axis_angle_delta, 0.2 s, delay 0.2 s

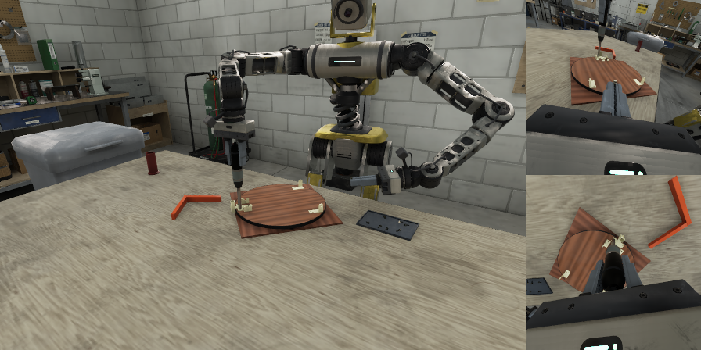R 568 -174 182, 0 1 -100, 0 -100 -1, 31. L 391 131 100, 31 -94 -15, -95 -31 -1, 2. Base. Camera 1280 328 481, -80 -47 -37, -49 87 -4

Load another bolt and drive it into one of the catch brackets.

right position: -0.1 -0.1 0.1; rotation: -0.97 -0.05 -0.23 0.4; gripper: 2.1
left position: 0.0 0.0 0.0; gripper: 0.0
base: 0.0 0.0 0.0
